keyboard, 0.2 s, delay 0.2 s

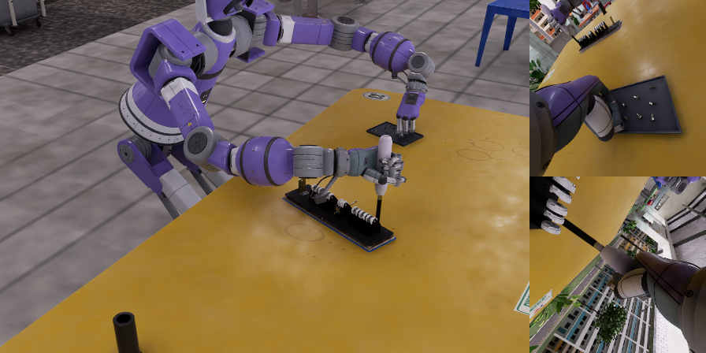R 293 728 1320, 84 5 -54, 54 9 84, 0, tips 35 65 102, 20 41 64, 6 40 64, -10 38 58. L 399 907 1902, 0 100 0, 42 0 91, 0, tips 18 -40 105, 19 -54 107, 6 -45 63, -10 -43 56. Base. Camera 905, -2 48 88, 100 3 0

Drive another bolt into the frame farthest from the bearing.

R> f2
